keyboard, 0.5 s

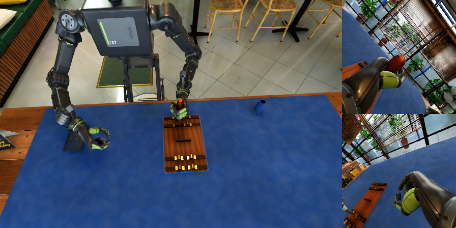R -287 699 312, 90 43 11, 12 0 -99, 1, tips 18 35 106, 18 60 108, 6 43 74, -10 41 66, -21 40 59. L -22 645 400, -74 -4 -67, -67 11 74, 0, tips 35 -64 102, 20 -37 68, 5 -36 68, -9 -32 64, -22 -30 62. Base. Camera 824, -2 85 53, 100 2 0

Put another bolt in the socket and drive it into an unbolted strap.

R> x1 L> a1 f6 s1
